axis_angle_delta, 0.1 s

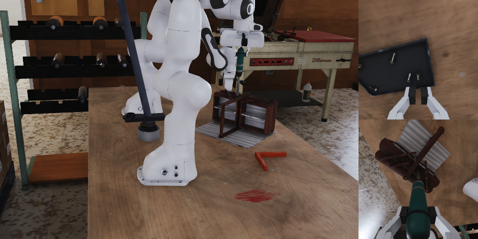R 441 61 369, 0 -1 -100, -97 26 0, 31. L 567 544 40, 0 1 -100, -25 -97 0, 8. Camera -231 -1581 674, 22 91 -34, 98 -22 3

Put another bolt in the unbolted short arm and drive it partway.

right position: 0.0 0.0 -0.6; rotation: 0.84 -0.28 -0.47 0.1; gripper: 0.0
left position: 0.0 0.0 0.0; gripper: 0.9
